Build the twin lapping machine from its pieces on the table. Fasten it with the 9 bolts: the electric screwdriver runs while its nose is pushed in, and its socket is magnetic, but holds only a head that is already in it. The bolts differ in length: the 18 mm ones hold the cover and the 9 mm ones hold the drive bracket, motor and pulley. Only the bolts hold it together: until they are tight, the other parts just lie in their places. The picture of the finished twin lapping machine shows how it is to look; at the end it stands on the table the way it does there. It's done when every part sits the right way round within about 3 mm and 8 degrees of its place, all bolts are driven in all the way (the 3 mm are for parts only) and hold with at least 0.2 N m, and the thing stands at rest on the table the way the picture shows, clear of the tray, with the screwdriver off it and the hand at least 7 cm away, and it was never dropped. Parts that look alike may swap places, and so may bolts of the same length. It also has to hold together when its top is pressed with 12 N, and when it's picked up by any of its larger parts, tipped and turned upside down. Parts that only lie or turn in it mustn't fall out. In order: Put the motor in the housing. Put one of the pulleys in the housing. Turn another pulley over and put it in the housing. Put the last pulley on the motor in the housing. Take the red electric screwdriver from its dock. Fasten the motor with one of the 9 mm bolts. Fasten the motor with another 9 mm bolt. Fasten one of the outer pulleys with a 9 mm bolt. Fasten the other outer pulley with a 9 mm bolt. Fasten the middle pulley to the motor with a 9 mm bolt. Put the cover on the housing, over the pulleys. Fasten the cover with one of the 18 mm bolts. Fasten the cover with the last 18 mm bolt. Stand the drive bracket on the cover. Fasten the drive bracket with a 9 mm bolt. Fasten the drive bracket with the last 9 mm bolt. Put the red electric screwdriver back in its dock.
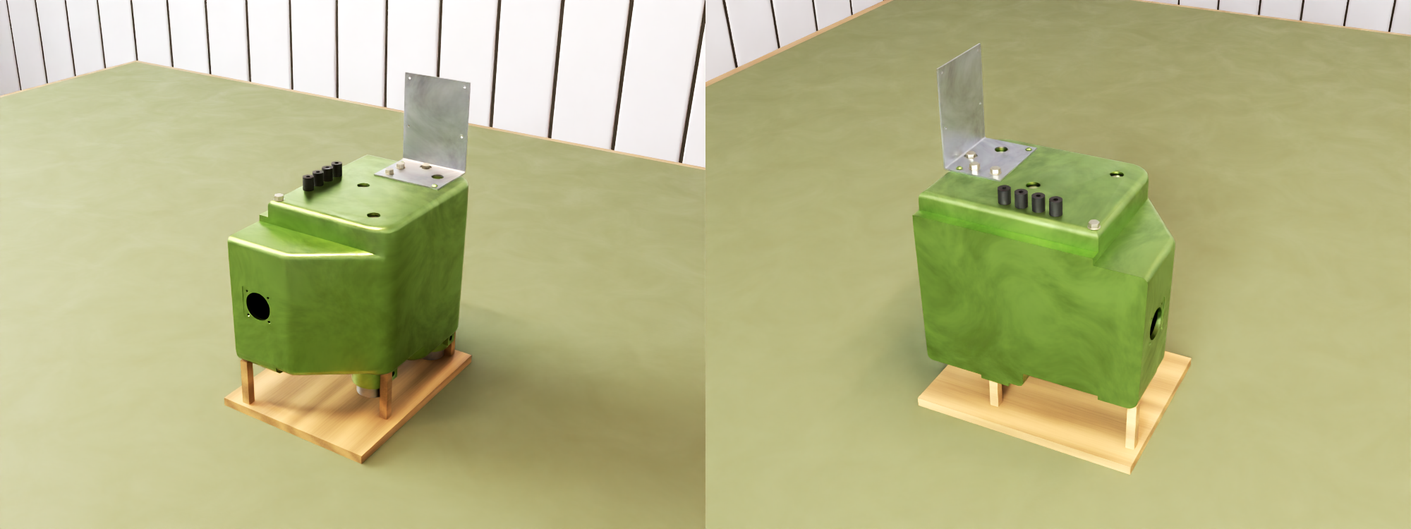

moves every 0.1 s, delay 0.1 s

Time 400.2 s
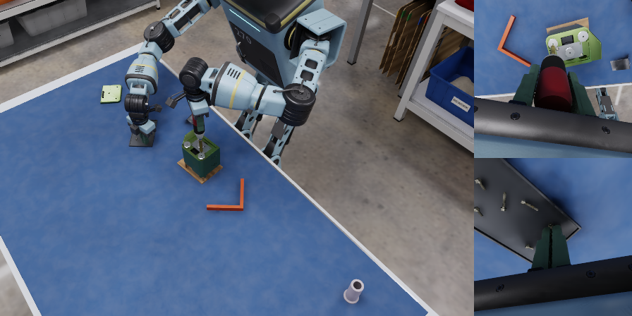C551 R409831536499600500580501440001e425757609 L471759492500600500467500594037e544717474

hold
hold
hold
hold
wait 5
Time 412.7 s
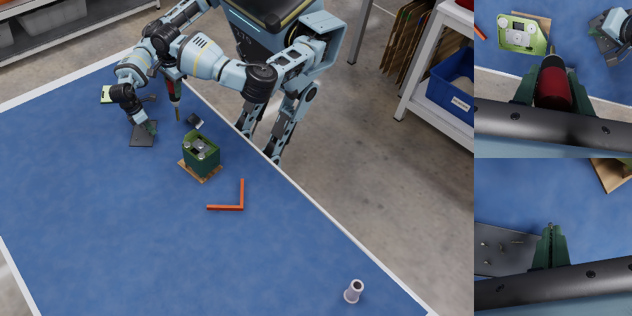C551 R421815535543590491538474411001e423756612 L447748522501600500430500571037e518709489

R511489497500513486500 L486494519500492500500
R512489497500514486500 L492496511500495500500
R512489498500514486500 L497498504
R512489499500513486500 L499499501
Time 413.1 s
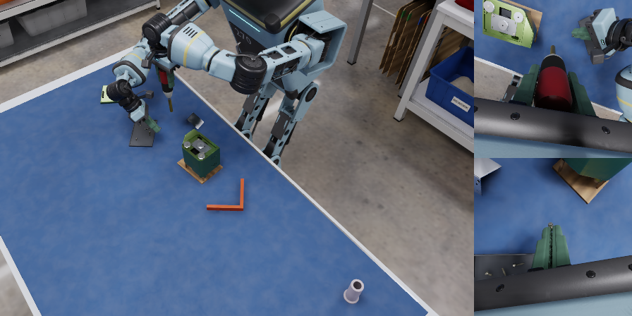C551 R426811534558579481513468406001e423759615 L442746529501600500422500563037e510706496

R511488497500513486500
R511489497501514486500
R510489497501514486500
R510489497500513486500
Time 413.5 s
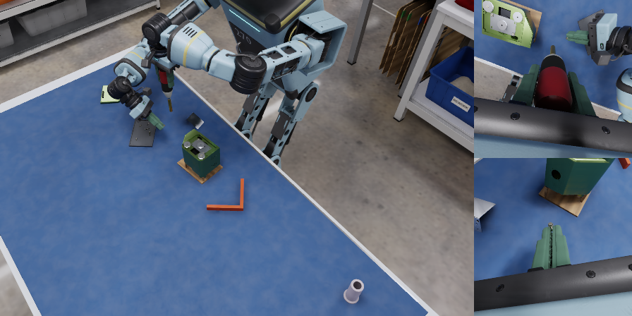C551 R430806533568567469487470406001e422763621 L442746529500600500422500563037e510706496

R510488497500513486500
R510488497500514486500
R509488497500514486500
R509489497500513486500
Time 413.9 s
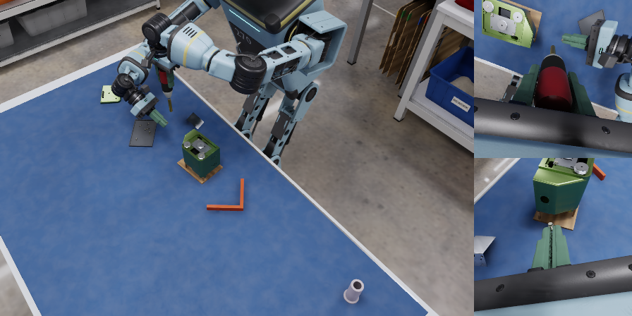C551 R435801532572552455462475411001e423769628 L442746529500600500422500563037e510706496

R508488497500513486500
R508487497500514486500
R509487497500514486500
R508488497500513486500
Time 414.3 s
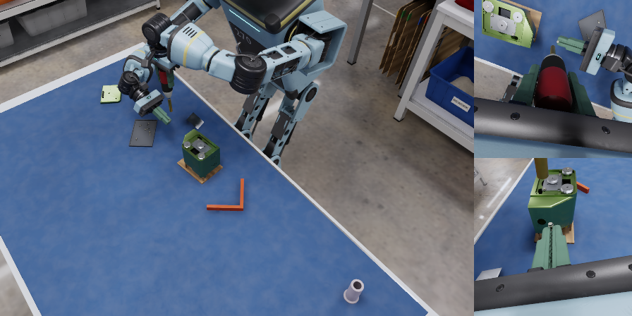C551 R438796531571538441441486420001e425774635 L442746529501600500422500563037e510706496

R507489497500512487500
R506490497500511489500
R505493498500508492500
R502496499500505495500
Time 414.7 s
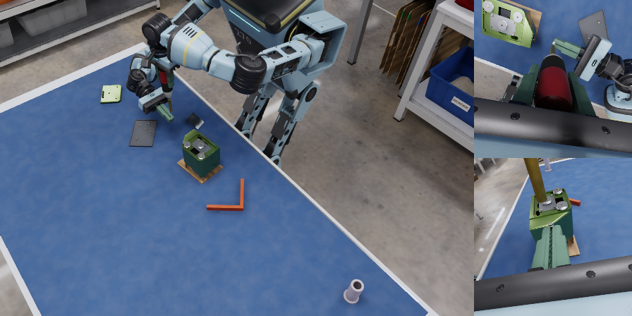C551 R441791530566526429427498432001e427779642 L442746529501600500422500563037e510706496

hold
hold
hold
hold
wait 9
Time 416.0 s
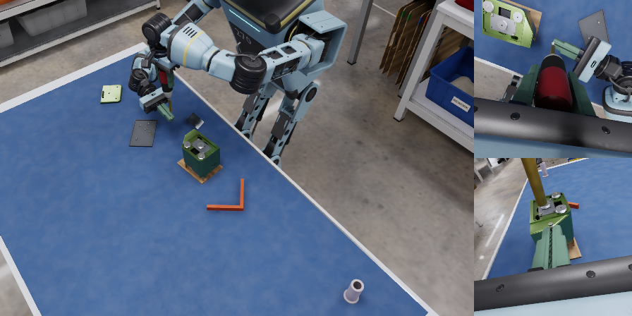C551 R441791529564524427425500434001e428780643 L442746529501600500422500563037e510706496

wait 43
L500501500
L500507499
L500512499
L500512500
L499509500
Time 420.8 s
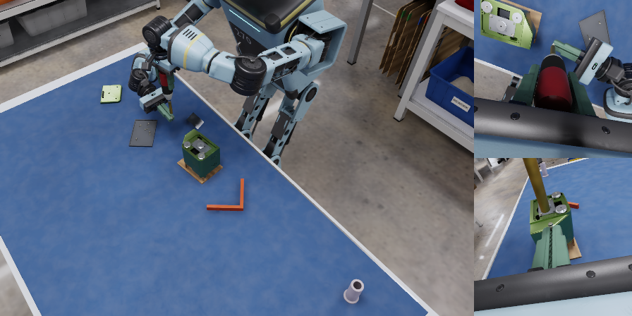C551 R441791530564524427425500434001e428780643 L442749529501600500422500563037e510708496

L499504500
L500502500
hold
L500500500
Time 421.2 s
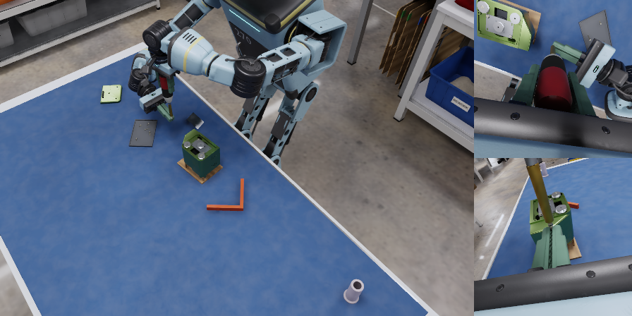C551 R441791529564524427425500434001e428780643 L441752529500600500422500563037e510710495

hold
L500499500
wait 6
L500499500500502500500
L501500500500509500500
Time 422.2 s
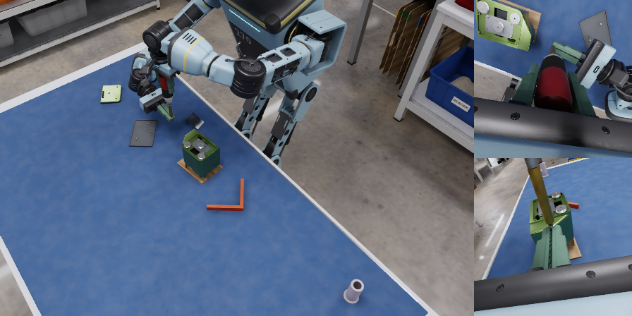C551 R441791529564524427425500434001e428780643 L441753529501600500422500563037e510710495

L501500500500515500500
L501500500500518500500
L501500500500519500500
L500500501500519500500
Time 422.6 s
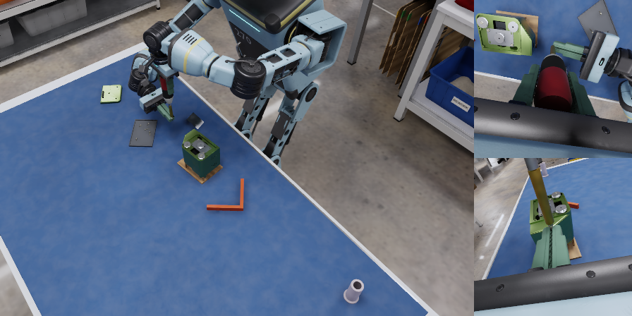C551 R441791529564524427425500434001e428780643 L442753529501600500439500579037e510710495

L500500501500519500500
L499500501500519500500
L498500500500518500500
L499500499500518500500
